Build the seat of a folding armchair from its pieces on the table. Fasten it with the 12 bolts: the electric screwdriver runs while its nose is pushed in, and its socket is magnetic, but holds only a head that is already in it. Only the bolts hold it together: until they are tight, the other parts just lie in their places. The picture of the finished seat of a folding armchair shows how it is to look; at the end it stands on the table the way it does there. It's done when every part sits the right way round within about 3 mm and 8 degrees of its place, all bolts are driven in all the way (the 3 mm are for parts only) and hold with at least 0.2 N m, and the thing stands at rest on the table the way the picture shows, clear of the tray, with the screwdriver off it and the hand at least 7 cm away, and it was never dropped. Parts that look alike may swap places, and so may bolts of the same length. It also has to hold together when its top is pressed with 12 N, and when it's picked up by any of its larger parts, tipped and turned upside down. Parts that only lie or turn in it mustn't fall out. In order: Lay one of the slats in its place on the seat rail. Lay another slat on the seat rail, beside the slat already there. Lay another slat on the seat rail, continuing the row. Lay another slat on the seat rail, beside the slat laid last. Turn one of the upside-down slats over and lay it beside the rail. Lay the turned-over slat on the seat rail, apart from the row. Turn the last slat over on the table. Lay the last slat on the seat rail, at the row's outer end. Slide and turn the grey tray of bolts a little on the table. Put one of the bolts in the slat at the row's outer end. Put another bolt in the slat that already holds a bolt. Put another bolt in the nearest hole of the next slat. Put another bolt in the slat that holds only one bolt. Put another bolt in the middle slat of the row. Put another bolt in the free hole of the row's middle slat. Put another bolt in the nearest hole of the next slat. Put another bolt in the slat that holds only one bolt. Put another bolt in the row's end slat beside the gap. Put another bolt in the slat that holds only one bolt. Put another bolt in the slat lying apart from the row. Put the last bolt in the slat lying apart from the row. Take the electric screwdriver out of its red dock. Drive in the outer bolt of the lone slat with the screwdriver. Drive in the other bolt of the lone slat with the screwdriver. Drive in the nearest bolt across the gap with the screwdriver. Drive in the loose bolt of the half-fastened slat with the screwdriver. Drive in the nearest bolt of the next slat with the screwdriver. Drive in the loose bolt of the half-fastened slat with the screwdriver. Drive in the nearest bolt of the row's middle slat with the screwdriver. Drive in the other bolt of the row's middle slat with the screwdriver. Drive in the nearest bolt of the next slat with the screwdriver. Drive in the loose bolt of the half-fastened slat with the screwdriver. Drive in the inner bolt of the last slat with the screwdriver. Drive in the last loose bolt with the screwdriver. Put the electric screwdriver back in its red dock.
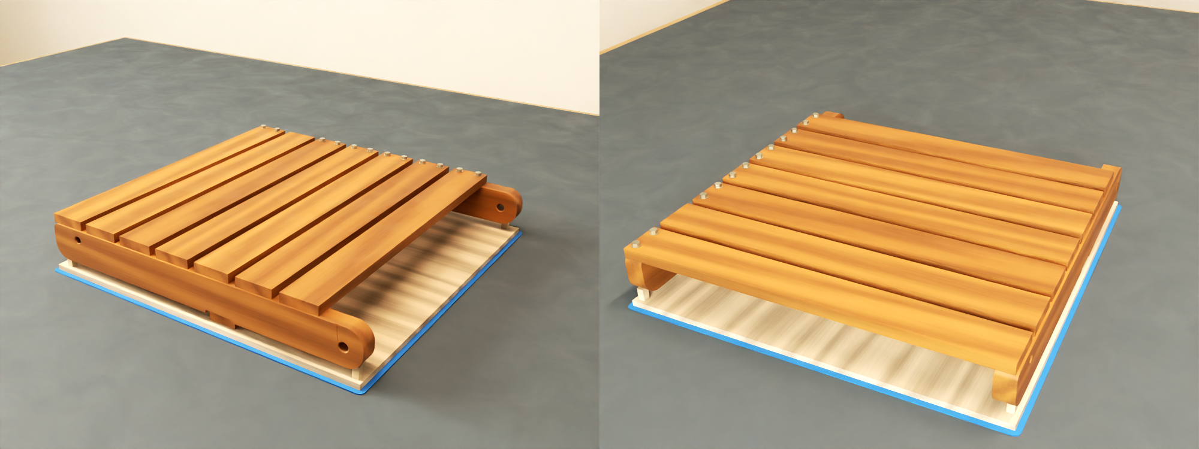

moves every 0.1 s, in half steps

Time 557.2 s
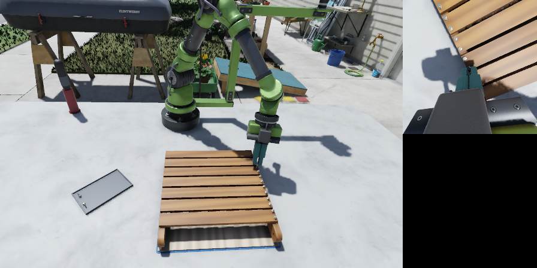C537 R549622378495596472402500519006e508516434

R500498500506500500500
R500496500508500499500
R500498500
R500502500
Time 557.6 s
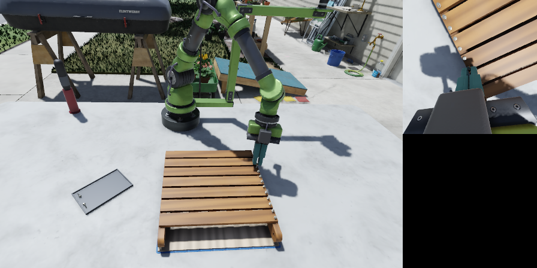C537 R548622378495597476402500520006e507516433

R500504500
hold
R499504498
hold
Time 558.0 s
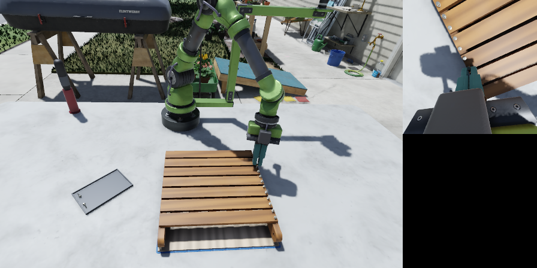C537 R548623378496597475402500519006e508516433

hold
hold
hold
hold
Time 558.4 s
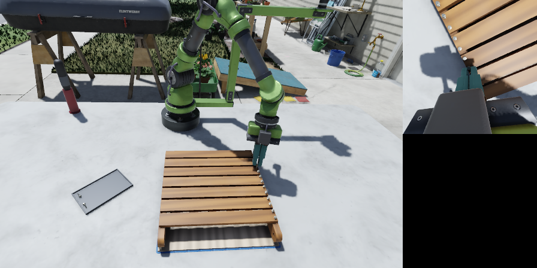C537 R549623378496597476402500519006e508516432

hold
R498504501
R498508501500500500514
R500506500500500500505
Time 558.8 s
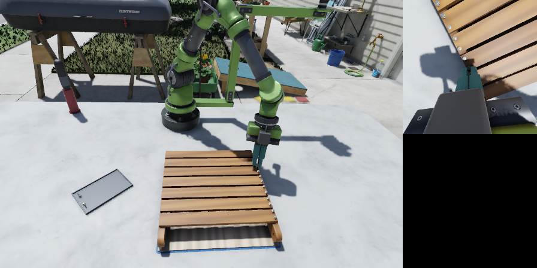C537 R548623379496597476402501519006e508517432

hold
hold
R500500500
hold
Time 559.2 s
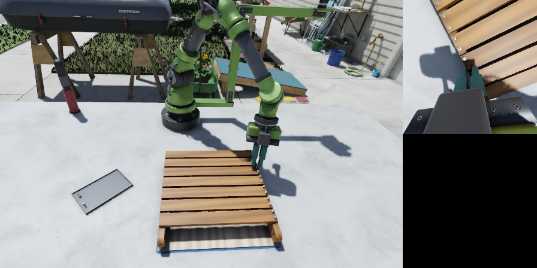C537 R548624378496597476402501519011e508517432

hold
hold
hold
hold
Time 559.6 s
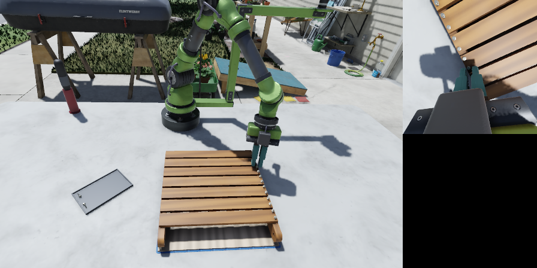C537 R548624378496597476402501519011e508517432

hold
hold
hold
hold
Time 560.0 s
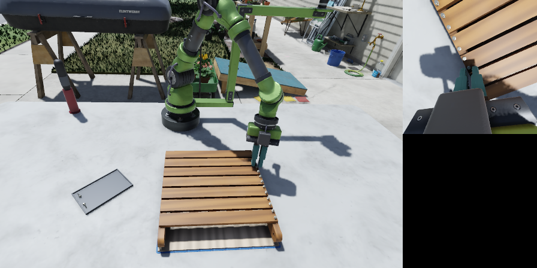C537 R548624378496597476402501519011e508517432

hold
hold
hold
hold
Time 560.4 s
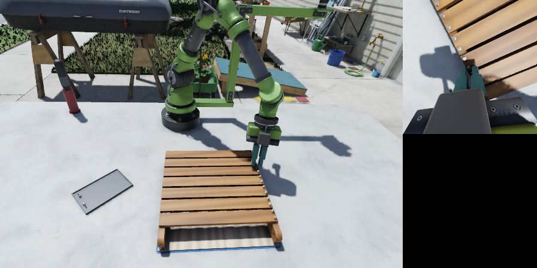C537 R548624378496597476402501519011e508517432

hold
hold
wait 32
R500492500
R500480500
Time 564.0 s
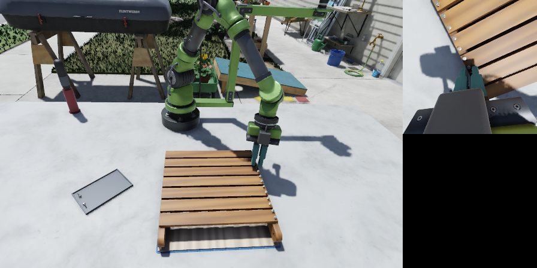C537 R548622378496597476402501519011e508517432

R485470491504506500500
R466468482510514498500
R445474473517528493500
R429486471524538490500
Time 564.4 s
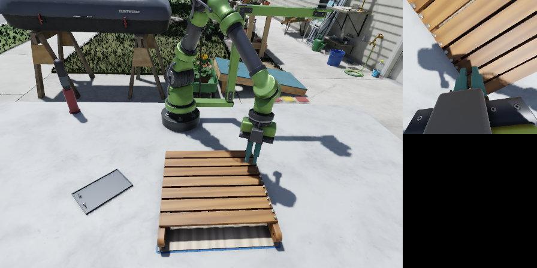C537 R540617374496599485406501534011e503515432

R424492469527544487500
R426494468525546483500
R428496467525546481500
R426500468524546479500
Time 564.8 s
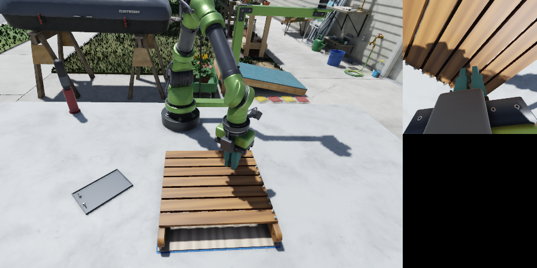C537 R524615367508600504423503563011e495516426

R424502469520546476500
R425504471518546475500
R426502473515546474500
R426500474513546473500
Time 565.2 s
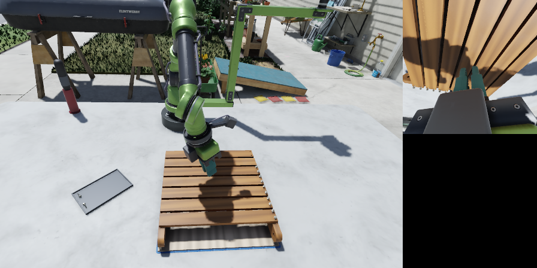C537 R508616361529595510450506586011e486518420

R424502473512546471500
R422504470509546470500
R418504469505546470500
R417504472503546471500
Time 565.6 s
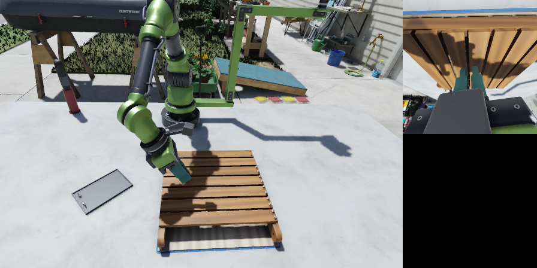C537 R491616355552586501484508598011e475521416

R413508474500546470500
R410508473498546468500
R409508473494546470500
R406510477490546472500
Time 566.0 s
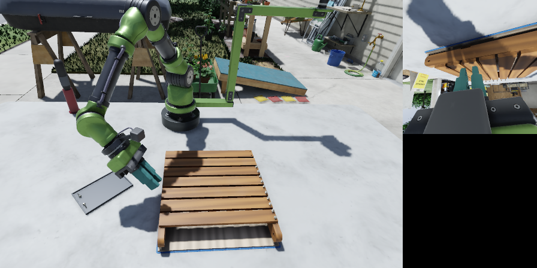C537 R471618349567572479520511597011e461525414

R403512480488546472500
R399514482487544473500
R397514482485542476500e426534509
R396512485484542478500
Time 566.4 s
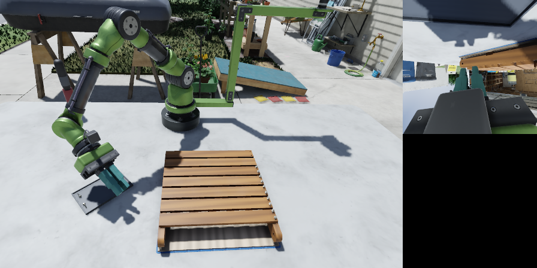C537 R449621345567555450552513584011e446532415

R396516489485538480500
R398522495485532485500
R410532499489522489500
R424536499493514494500
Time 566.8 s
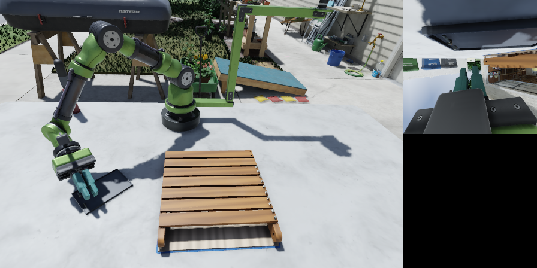C537 R429626344561543433569513571011e433541417

R450536499
R474530500e487530490
R491518499
R498508501
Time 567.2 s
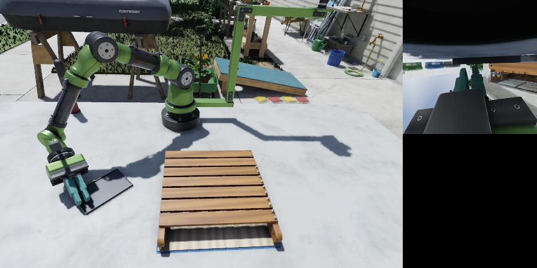C537 R424631344560542431571514570011e429548415

hold
R500500500
hold
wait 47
R498504501
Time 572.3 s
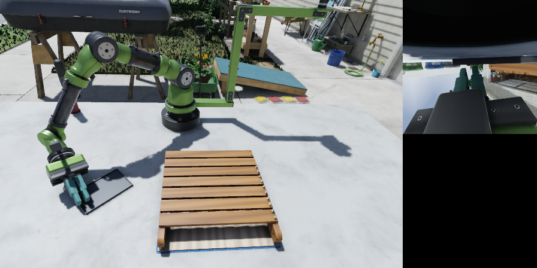C537 R424632344559542431571514569011e429548415

R499510503
R501512502
R500510500
hold
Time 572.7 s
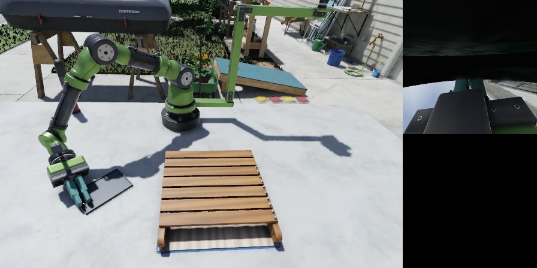C537 R423634344559542431571514569011e428550415

hold
R501502502500500500489
hold
hold
hold
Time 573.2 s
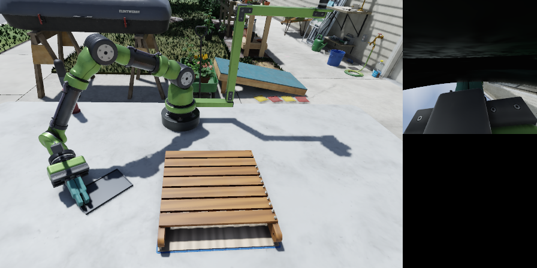C537 R423634345559542431571514569006e428550415

hold
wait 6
R503496501
R507486501
R523470497
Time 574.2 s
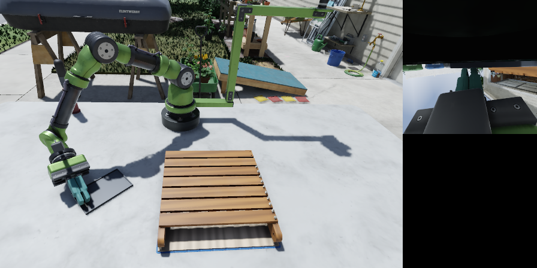C537 R425632345559542431571514569006e429548415

R546458496503500501500
R571456498507496506500
R590464501511494511500
R600472506516492513500
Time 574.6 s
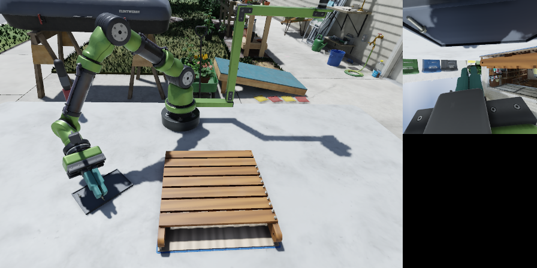C537 R441623345558549435568513572006e439536416

R602474511520490517500
R599476515522488521500
R598478517522488521500
R599482519523488523500
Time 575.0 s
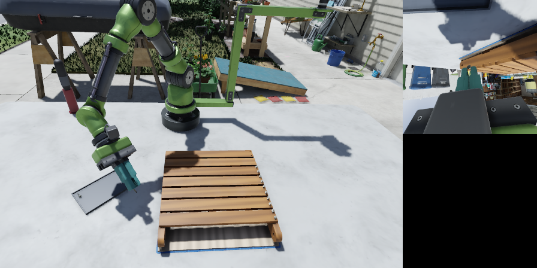C537 R462618348554567449560511579006e457523419

R599486524522488526500
R600490527522488526500
R599490530522488527500
R598490533523488529500
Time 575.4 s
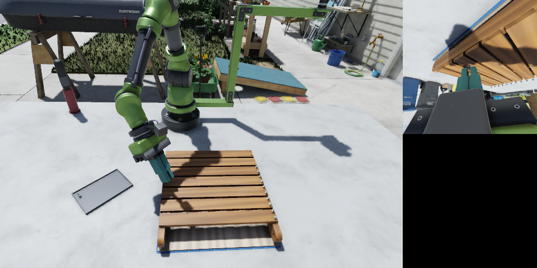C537 R484616354543584466551509586006e474515426

R598488533521488530500
R597490535521488530500
R596490538521488530500
R594492543519488531500
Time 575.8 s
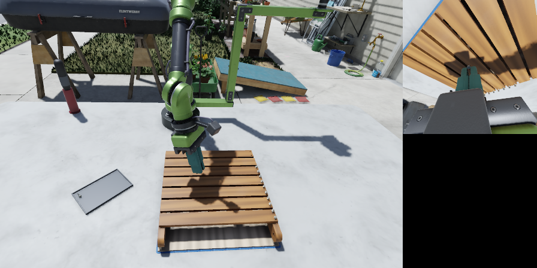C537 R504614362525595483541506591005e486512433

R594494547518486532500
R593496550518486533500
R593494550517488534500
R590494549515488535500
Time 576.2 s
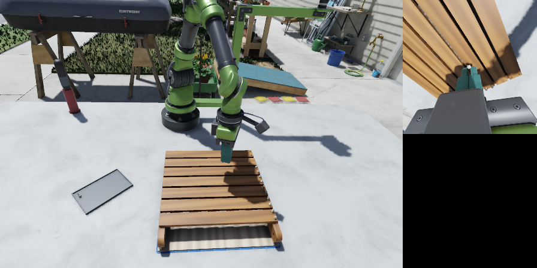C537 R524613373501600497530503595005e497512435

R584498551514488533500
R583504554514488533500
R583508558511488532500
R575516555508490525500
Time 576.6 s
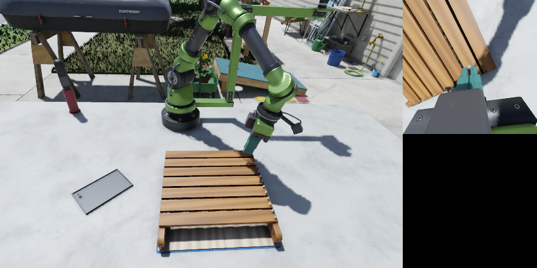C537 R542614384477597505521500598006e511518433

R564528549504494516500
R547534535503498507500
R522532517
R504524505
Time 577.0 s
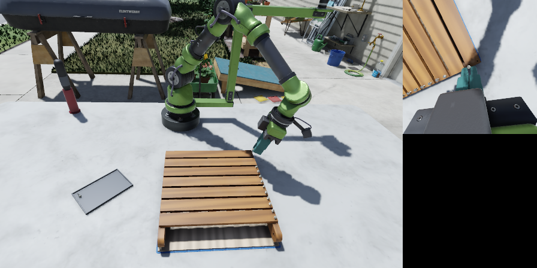C537 R550620390471596506520500598006e520523433

hold
hold
hold
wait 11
R502502499
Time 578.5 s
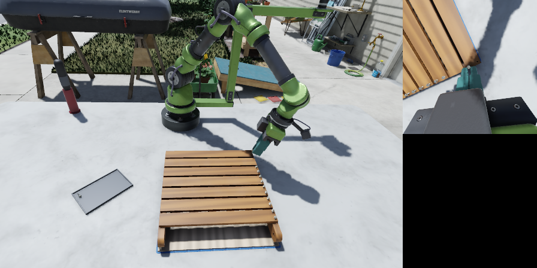C537 R550621390472596506520500598006e520523433

R501506497
R502508495
R500506496
R499504498
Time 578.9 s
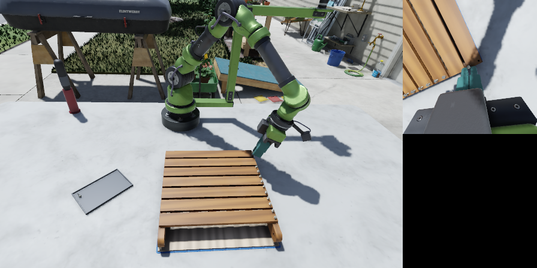C537 R550622390472596506520500598006e521524432

hold
R498502501
R500504500
hold
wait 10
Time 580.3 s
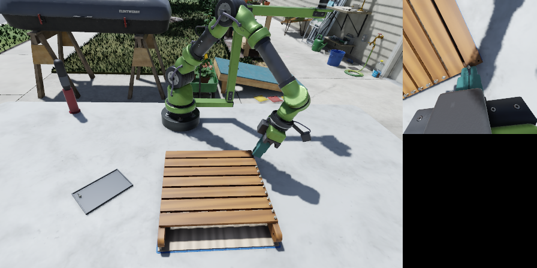C537 R550622390472596506520500598006e521524432

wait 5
R498502501497500503500
R499498503496500506500
hold
R500502500
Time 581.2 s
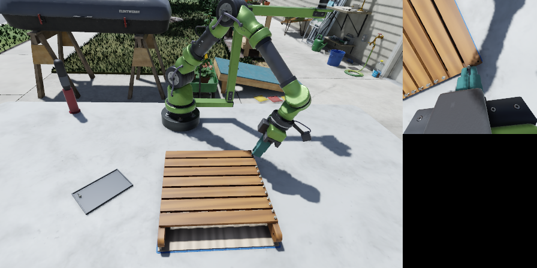C537 R550622390469595504520502598006e522524433

hold
R500502500
R500502500
R500504500
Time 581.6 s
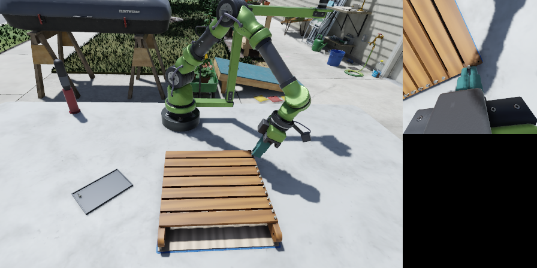C537 R550623390469595504520502598006e522524432

hold
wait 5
R500502500
R500502500500500500514
R500502500500500500505
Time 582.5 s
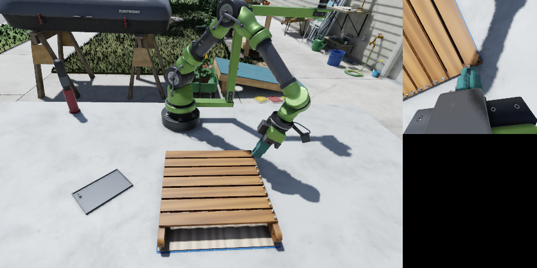C537 R550623390469595504520502598006e522524432

hold
hold
hold
hold
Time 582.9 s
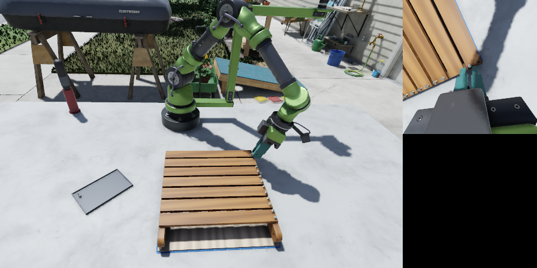C537 R550623390469595504520502598011e522524432

hold
hold
hold
hold
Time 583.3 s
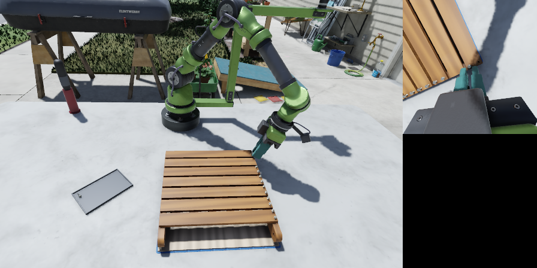C537 R550623390469595504520502598011e522524432

hold
hold
hold
hold
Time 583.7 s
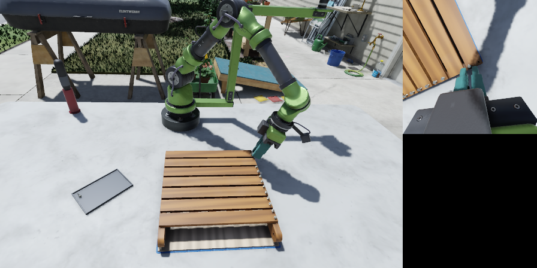C537 R550623390469595504520502598011e522524432

hold
hold
hold
hold
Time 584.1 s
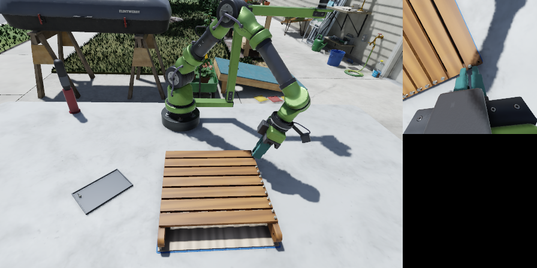C537 R550623390469595504520502598011e522524432

hold
hold
hold
hold
